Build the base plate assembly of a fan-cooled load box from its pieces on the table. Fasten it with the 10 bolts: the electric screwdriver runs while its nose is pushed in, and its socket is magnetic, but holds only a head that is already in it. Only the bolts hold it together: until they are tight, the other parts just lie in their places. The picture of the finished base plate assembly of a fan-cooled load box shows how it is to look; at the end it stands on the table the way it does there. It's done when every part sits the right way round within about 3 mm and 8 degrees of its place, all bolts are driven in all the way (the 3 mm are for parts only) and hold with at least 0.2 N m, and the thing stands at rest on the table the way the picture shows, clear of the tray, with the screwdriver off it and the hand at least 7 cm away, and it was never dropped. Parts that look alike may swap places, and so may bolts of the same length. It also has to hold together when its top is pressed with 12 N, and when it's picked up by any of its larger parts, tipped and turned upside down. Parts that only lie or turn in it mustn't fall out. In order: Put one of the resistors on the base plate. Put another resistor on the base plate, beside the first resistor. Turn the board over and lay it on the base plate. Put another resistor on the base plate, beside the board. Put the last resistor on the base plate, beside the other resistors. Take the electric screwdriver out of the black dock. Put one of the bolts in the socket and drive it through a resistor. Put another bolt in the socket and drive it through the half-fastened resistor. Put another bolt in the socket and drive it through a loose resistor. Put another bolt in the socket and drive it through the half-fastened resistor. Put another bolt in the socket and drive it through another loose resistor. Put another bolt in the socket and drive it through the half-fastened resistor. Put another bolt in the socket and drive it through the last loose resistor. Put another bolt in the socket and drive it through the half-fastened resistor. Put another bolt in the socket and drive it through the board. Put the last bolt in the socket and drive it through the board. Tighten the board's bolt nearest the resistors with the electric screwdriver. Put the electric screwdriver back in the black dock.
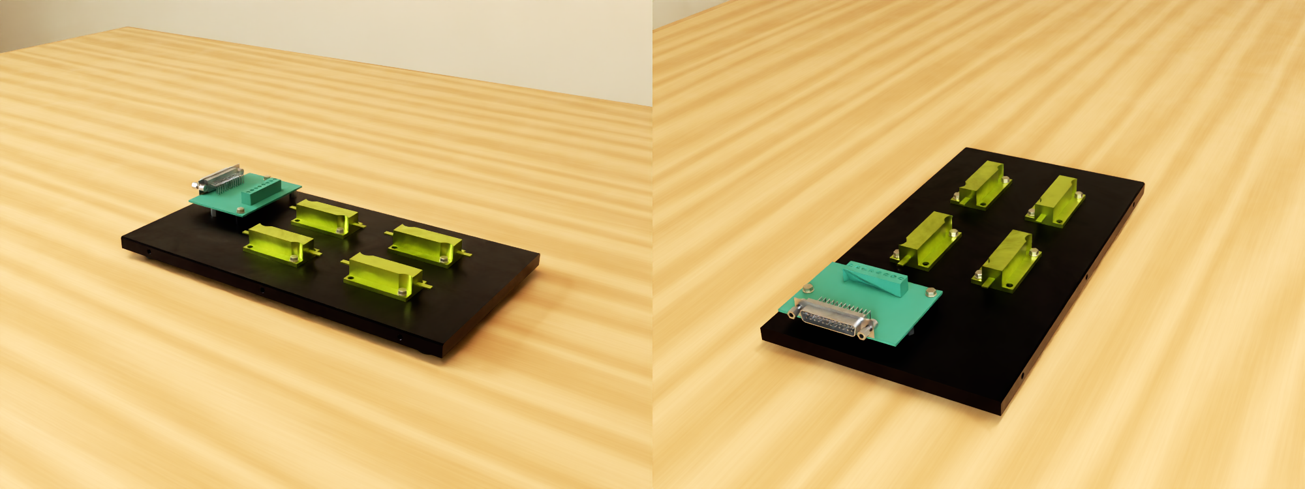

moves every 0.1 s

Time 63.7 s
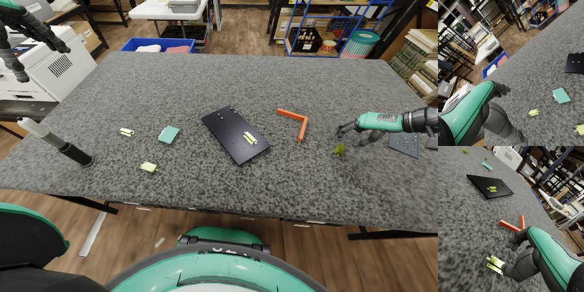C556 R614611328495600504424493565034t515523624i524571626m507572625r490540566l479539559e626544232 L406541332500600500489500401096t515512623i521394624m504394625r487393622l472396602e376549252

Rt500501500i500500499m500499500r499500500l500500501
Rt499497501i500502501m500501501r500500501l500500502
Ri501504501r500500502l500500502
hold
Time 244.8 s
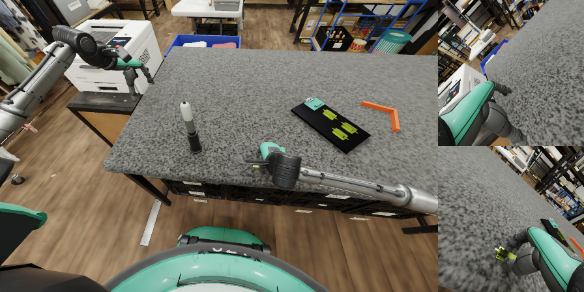C556 R535622316501600505519494598010t515535624i524560626m507561625r490543556l478542551e608564256 L427586377500600500470500405095t515509624i523399626m506397625r490460566l479461560e387558279

R501497500
R501494500
R504486503500501500500
R507480506500503500500
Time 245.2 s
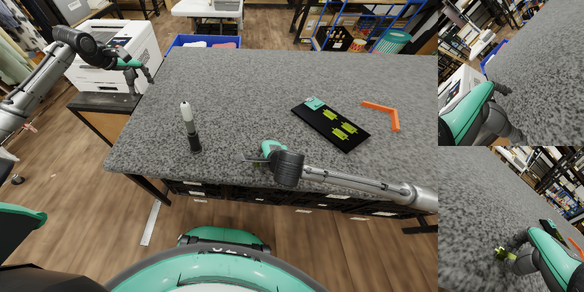C556 R536619316501600505519495598010t515535624i524559625m507561625r490543556l478542551e609563256 L427586377500600500470500405095t515509624i523399626m506397625r490460566l479461560e387558279

R515473511500505500500
R523470515500507500500
R532470521500511500500
R537475526500513500500m499494498
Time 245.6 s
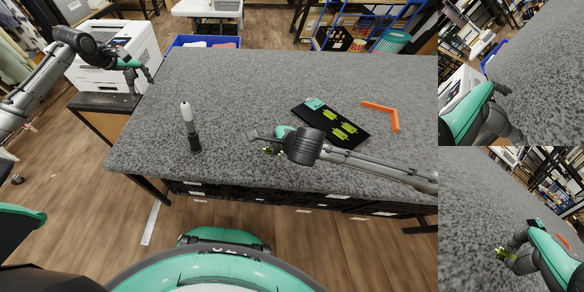C556 R546608323501600505531495595009t515535624i524559625m507561625r490543556l478542551e612558255 L427586377500600500470500405095t515509624i523399626m506397625r490460566l479461560e387558279

R541483530500514500500e507485499
R544491532500515499500
R546495533500515499500t502512496
R548496533500516500500
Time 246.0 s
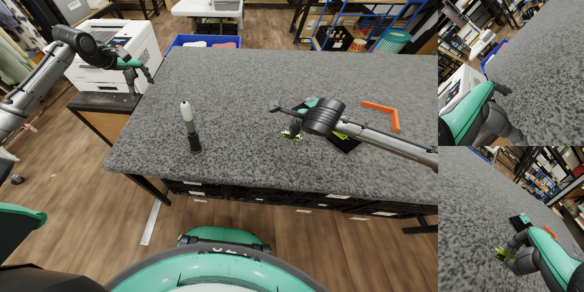C556 R564604336503600504550495587009t515535624i524559625m506560626r490543556l478542551e614553255 L427586377500600500470500405095t515509624i523399626m506397625r490460566l479461560e387558279

R548498532500516500500
R547501532501516500500
R548501531501515499500m500495498e497497508
R549500531501515499500
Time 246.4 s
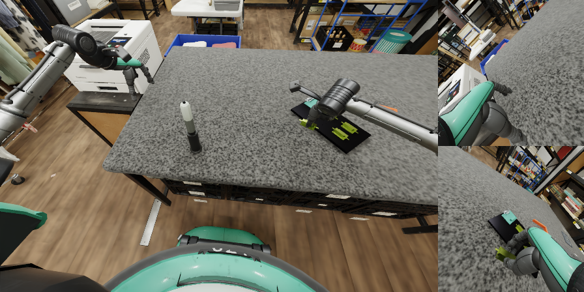C556 R583604348504600504567495574009t515535624i524559625m506560626r490543556l478542551e614552256 L427586377500600500470500405095t515509624i523399626m506397625r490460566l479461560e387558279

R548503531500515499500
R546509531500515500500
R540514527501513500500
R532517523501511499500
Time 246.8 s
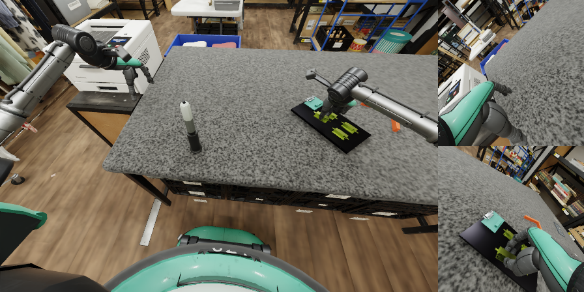C556 R601608359504600503580496559009t515535624i524559625m507560626r490543556l478542551e610553262 L427586377500600500470500405095t515509624i523399626m506397625r490460566l479461560e387558279

R522515517501508499500
R515511513501506499500
R508505507
hold
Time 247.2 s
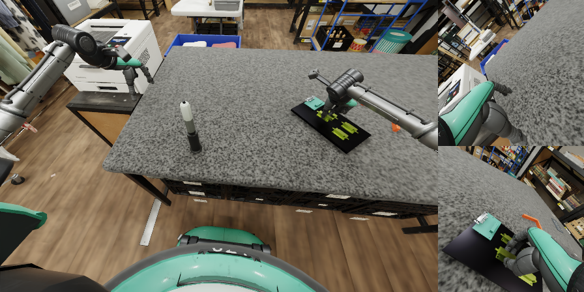C556 R607612364504600503584495553009t515535624i524559625m507560626r490543556l478542551e606555266 L427586377500600500470500405095t515509624i523399626m506397625r490460566l479461560e387558279

R500500500
hold
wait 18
R500501500
R500503500500501500500
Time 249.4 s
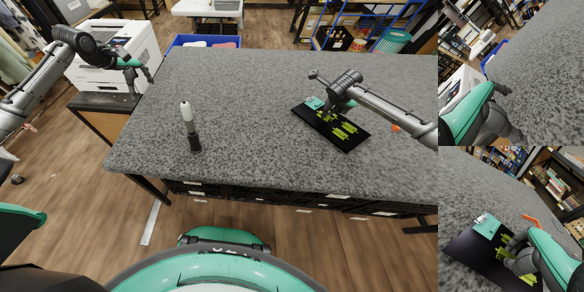C556 R607612364505600503584494554009t515535624i524559625m507560626r490543556l478542551e606555266 L427586377500600500470500405095t515509624i523399626m506397625r490460566l479461560e387558279

R499506500500502500500
R499508500500503500500
R498510500499503500500
R499508500e496500504
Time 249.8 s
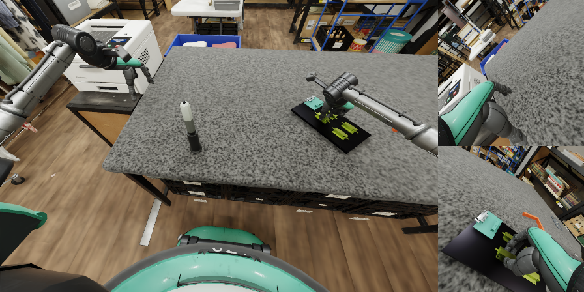C556 R606615364505600502586495551009t515535624i524559625m507560626r490543556l478542551e605556267 L427586377500600500470500405095t515509624i523399626m506397625r490460566l479461560e387558279

R499506500500501500500
R501503501
R500504500t501512496
R500502500
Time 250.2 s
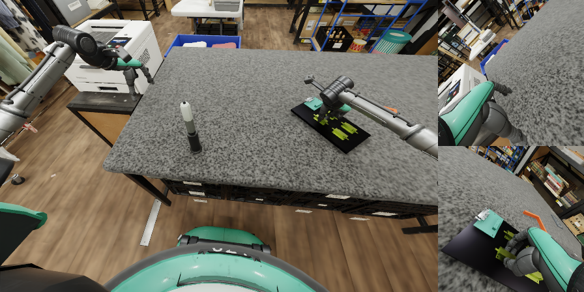C556 R607618364505600502587495550009t515535624i524559625m507560625r490543556l478542551e604557268 L427586377500600500470500405095t515509624i523399626m506397625r490460566l479461560e387558279

R499502500
hold
hold
hold
hold
hold
R499501500500500500500
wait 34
R501501501
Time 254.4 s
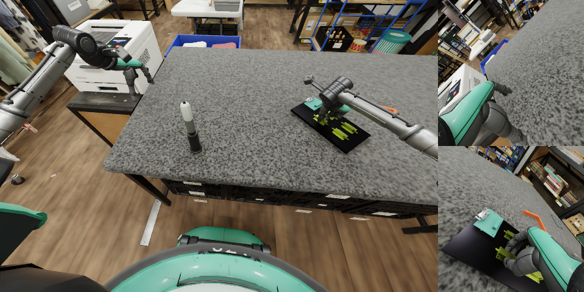C556 R606618364505600502587494549009t515535624i524559625m507560625r490543556l478542551e604557268 L427586377500600500470500405095t515509624i523399626m506397625r490460566l479461560e387558279

R502502501
hold
Rm499496498
R500502501t502513496
Rm500497499
R499502500
R499502499
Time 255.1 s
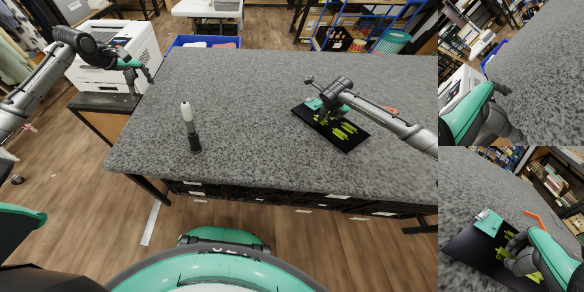C556 R607618364505600502587494549009t515535624i524559625m506560625r490543556l478542551e604557269 L427586378500600500470500405095t515509624i523399626m506397625r490460566l479461560e387558280

R500502499
Rm500496498
R501502499
R502501499
R501501500
R500502501
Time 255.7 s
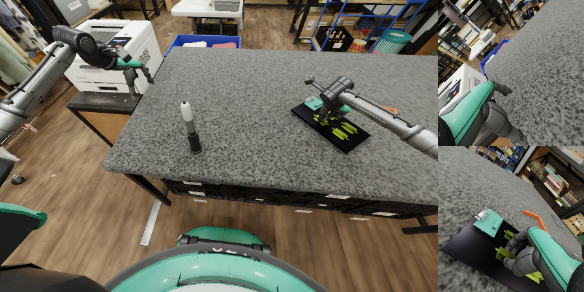C556 R607618364505600502587495550009t515535624i524559625m507560625r490543556l478542551e604557268 L427586377500600500470500405095t515509624i523399626m506397625r490460566l479461560e387558279

hold
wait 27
Rt501509497i499496499m499497499
R501501501t500503500i500499500m500499500
R501500501t500499500i500501500m500501500
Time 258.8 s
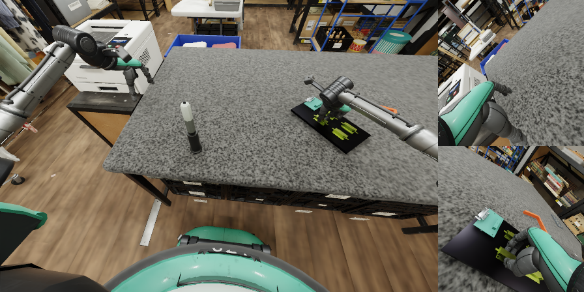C556 R607618364505600502587495550010t515535624i524560626m506560626r490543556l478542551e604557268 L427586378500600500470500405095t515509624i523399626m506397625r490460566l479461560e387558280

Rt500499500i500501500m501502500
R501499500t500501500i500499500m500500499
R501498499t501500500i500501500m500501500
R501495499t501498500i500503500m500503500
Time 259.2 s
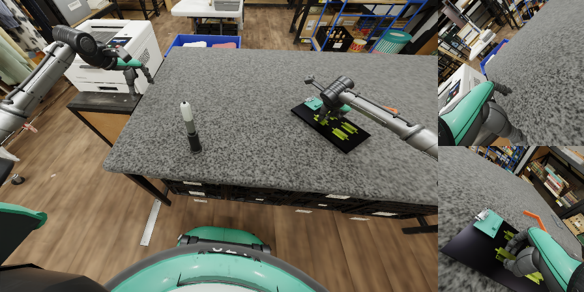C556 R607618364505600502587495550013t515533625i524560626m507561625r490543556l478542551e604557268 L427586377500600500470500405095t515509624i523399626m506397625r490460566l479461560e387558279

R500492499t500491499i500508499m500508500r500499502l500499501
R499488500t500497499i500502500m500501500
R499485500t500494500i500505500m500504500r500499505l500499504
R499483501t500498500r500499505l500499505
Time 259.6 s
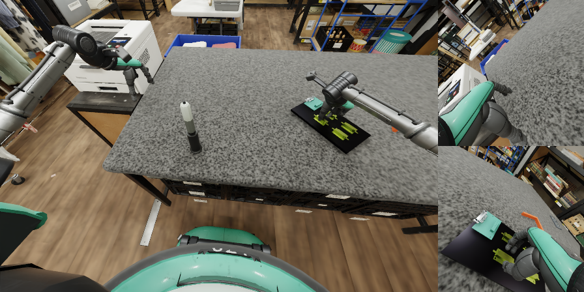C556 R607614364505600502587495550022t515528624i524565626m507565625r490542558l478541552e605556268 L427586377500600500470500405095t515509624i523399626m506397625r490460566l479461560e387558279

R500483501t500495500i500506500m500506500r500499506l500499505
R500485500t500496500r500499505l501499504
R501491499r500499504l501499503
hold
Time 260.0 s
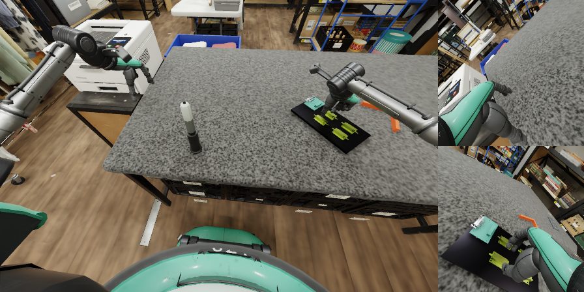C556 R607608364505600503587494550033t515523624i524571626m507571625r490541565l479539558e606554268 L427586377500600500470500405095t515509624i523399626m506397625r490460566l479461560e387558279

R500500500
Rl500500501
hold
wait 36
B498499500
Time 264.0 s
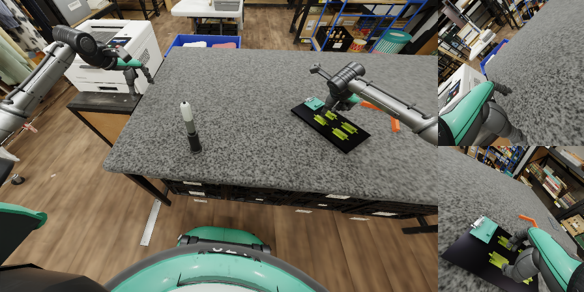C556 R607608364505600502587495550034t515523624i524571626m507571625r490540566l479539560e606554268 L427586377500600500470500405095t515509624i523399626m506397625r490460566l479461560e387558279

B489496500
B474492499
B459488498
B449484497
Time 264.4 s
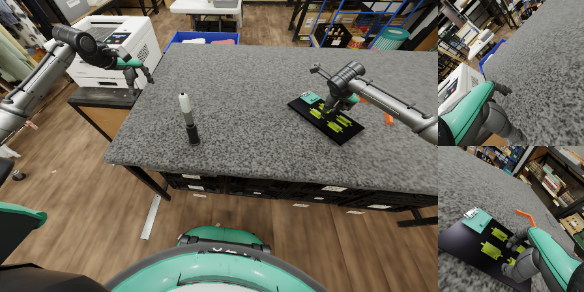C557 R610610360505600502586495552034t515523624i524571626m507571625r490540566l479539560e611555266 L430588370500600499472499404095t515509624i523399626m506397625r490460566l479461560e392559273

B443482498
B443482498
B449484498
B459487498
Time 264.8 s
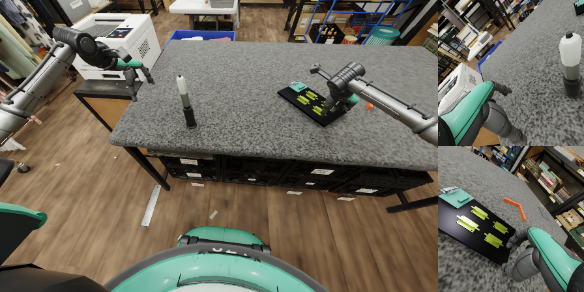C556 R607609362505600503586494551034t515523624i524571626m507571625r490540566l479539560e607555268 L427587372500600500471500404095t515509624i523399626m506397625r490460566l479461560e388559276

B472491499
hold
hold
hold
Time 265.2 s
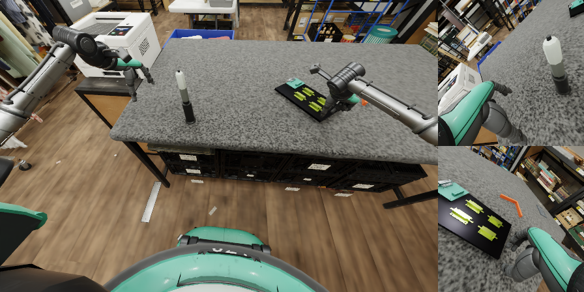C555 R606606367505600503585495553034t515523624i524571626m507571625r490540566l479539560e609552271 L426584373500600500474500404095t515509624i523399626m506397625r490460566l479461560e390556273

hold
hold
hold
hold
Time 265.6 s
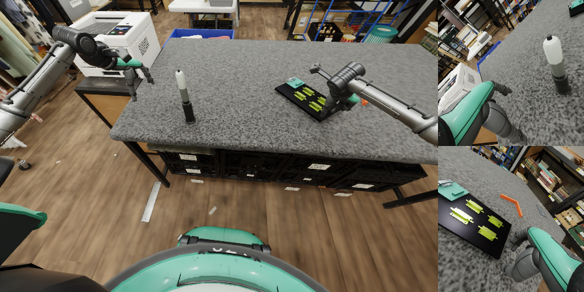C556 R607605366505600503585494553034t515523624i524571626m507571625r490540566l479539560e609552270 L426584372500600500474500404095t515509624i523399626m506397625r490460566l479461560e391555273

hold
hold
hold
hold
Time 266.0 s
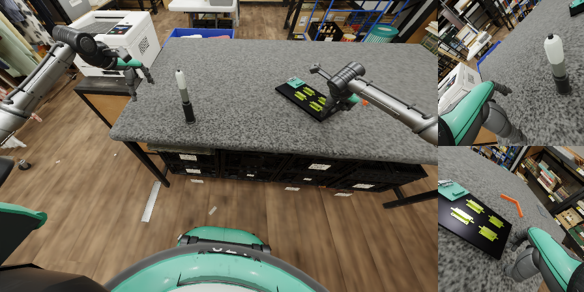C556 R607606366505600503585495553034t515523624i524571626m507571625r490540566l479539560e609551270 L426584372500600500474500404095t515509624i523399626m506397625r490460566l479461560e391555273

hold
hold
hold
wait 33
R499498499500498500500 L500496500
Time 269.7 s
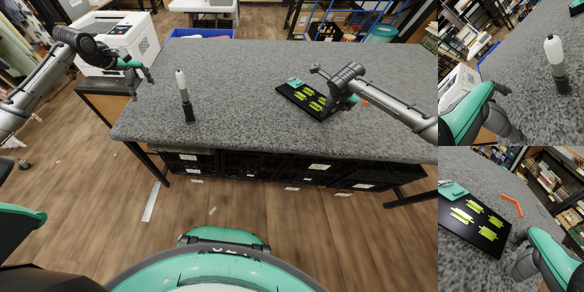C556 R606606366505600503584495553034t515523624i524571626m507571625r490540566l479539560e609552270 L426584372500600500474500404095t515509624i523399626m506397625r490460566l479461560e391555273

R499495498500494500500 L500490500
R498491497500488500500 L501478499501501502500
R497487495499483501500 L502468497502501503500
R496483493499477501500 L505458496503502504500
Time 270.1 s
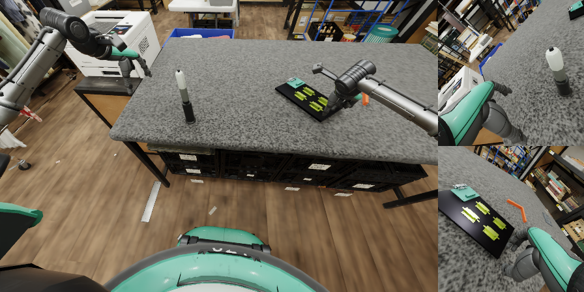C556 R605602365504600502573496568034t515523624i524571626m507571625r490540566l479539560e613550266 L427575372497600502473501404095t515509624i523400626m506397625r490460566l479461560e391553274

R496479491499472501500 L507454496503503505500
R495477490499468501500 L513457496505505508500
R495476489498468501500 L519466495507506512500
R494476490498468502500 L525478492510509517500
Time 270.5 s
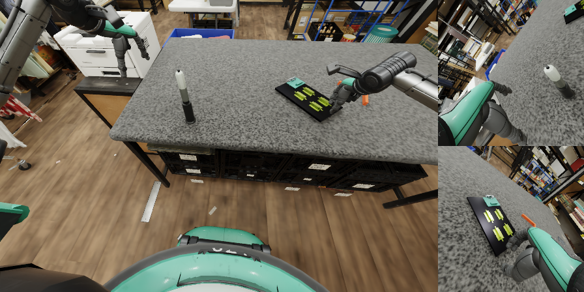C556 R603593361502600502538498592034t515523624i524571626m507571625r490540566l479539560e620545257 L432559371484598510466504406095t515509624i523399626m506397625r490460566l479461560e392549278

R494476491499468502500 L530488489513511522500
R494479492499471502500 L533496487515513525500
R494482494499475501500 L534499486516514526500
R495486496499481501500 L535501485517514526500
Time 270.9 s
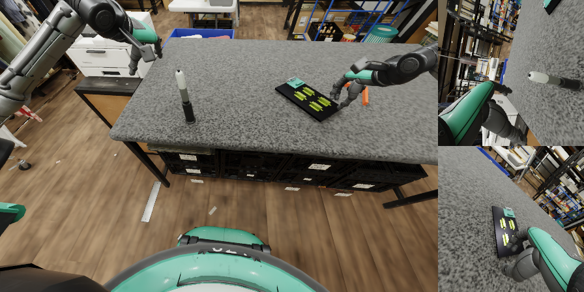C556 R601585358500600500501500600034t515523624i524571626m507571625r490540566l479539560e623541252 L444556367456583535447507415095t515509624i523399626m506397625r490460566l479461560e393549279

R497490497500486501500e502493498 L536504485517514526500
R499495498500492501500 L536505485516514527500
L535504486516514527500
L533505487516513526500
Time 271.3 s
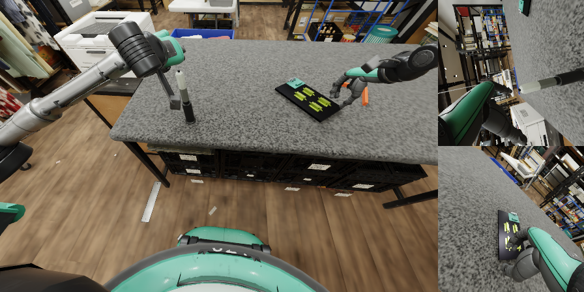C556 R600584357499600500491500600034t515523624i524571626m507571625r490540566l479539560e624540251 L458557362439552560430501429095t515509624i523399626m506397625r490460566l479461560e396552282

L531507487516513525500
L527514488514512523500
L522523490512510519500
L516534493509507514500e503511496
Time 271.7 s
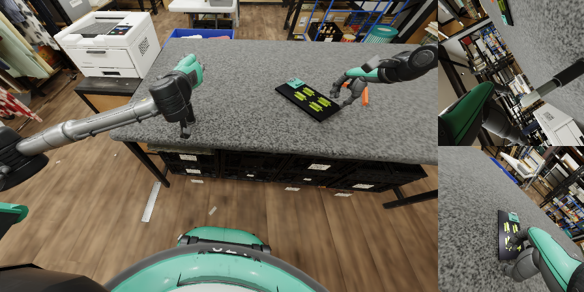C556 R600584357499600500491500600034t515523624i524571626m507571625r490540566l479539560e624540251 L468563359439521576421491439095t515509624i523399626m506397625r490460566l479461560e399556282

L511543495506505510500
L508544497504504506500
L505542497502503504500
L503532499
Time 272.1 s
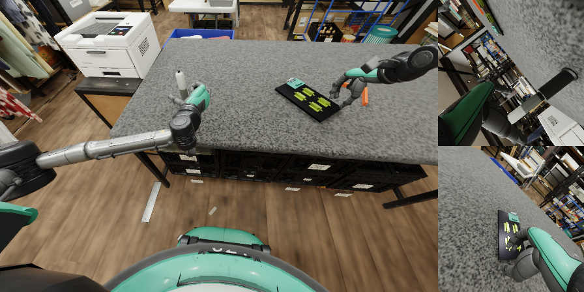C556 R600584357499600500491500600034t515523624i524571626m507571625r490540566l479539560e624540251 L471580358441512580419487443095t515509624i523399626m506397625r490460566l479461560e401562280

L502523500501501502500
L501513500
hold
hold
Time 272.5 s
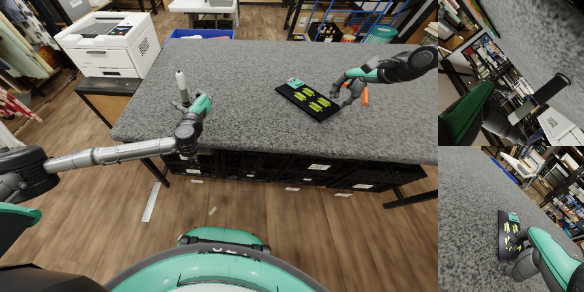C556 R600584357499600500491500600034t515523624i524571626m507571625r490540566l479539560e624540251 L472584358442510580419486443095t515509624i523399626m506397625r490460566l479461560e402565279

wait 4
Li500497499r500501502
Lt500502500i499496499m499499500r499501518l501502508
Lt500503499i498495498m498497500r498481546l500496532
Lt500503499m498496500r497447553l495469548
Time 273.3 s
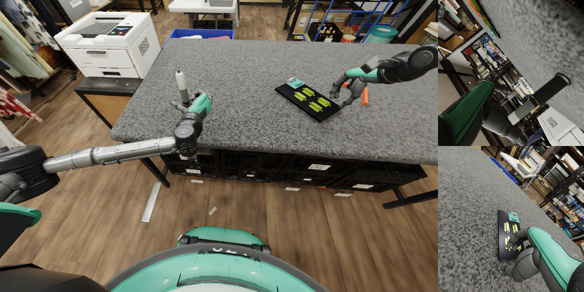C556 R600584357499600500491500600034t515523624i524571626m507571625r490540566l479539560e624540251 L472584358442510580419486443096t515511623i522396625m505397625r489461586l480464570e402565279

Lr498433536l491439536
Lr499455512l491441513
Lr500481499l497467497
Lr500492498l501487494
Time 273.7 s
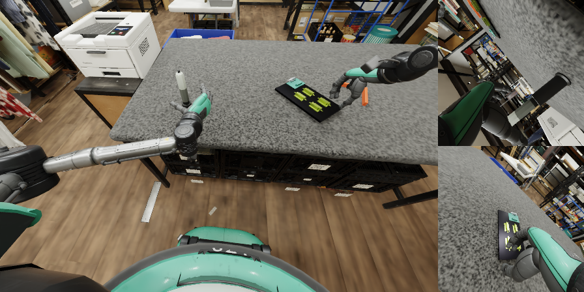C556 R600584357499600500491500600034t515523624i524571626m507571625r490540566l479539560e624540251 L472584358442510580419486443096t515512623i521394624m504394625r487399623l471402606e402565279

Ll501494496
hold
hold
Ll501501501
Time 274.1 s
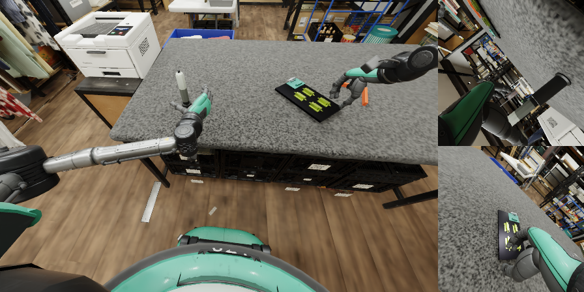C556 R600584357499600500491500600034t515523624i524571626m507571625r490540566l479539560e624540251 L472584358442510580419486443096t515512623i521394624m504394625r487393621l472396602e402565279

hold
hold
Ll500499499
L499500501
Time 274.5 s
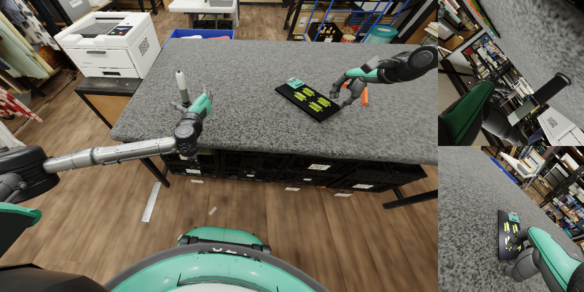C556 R600584357499600500491500600034t515523624i524571626m507571625r490540566l479539560e624540251 L472584358442510580419486443096t515512623i521394624m504394625r487393621l473398603e402565279

L497500504
L495499507
L491499513
L487500518
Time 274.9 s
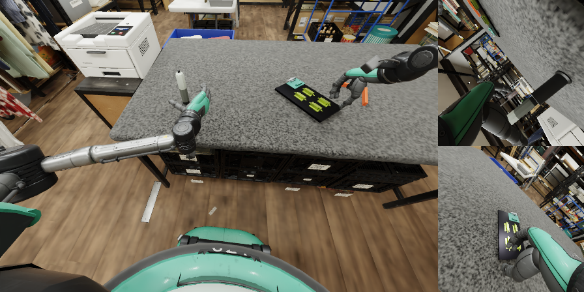C556 R600584357499600500491500600034t515523624i524571626m507571625r490540566l479539560e624540251 L470584361442510580419486443096t515512623i521394624m504394625r487393621l472396602e401564279

L483501524
L481501528500500499500e494490503
L481500529
L482499527
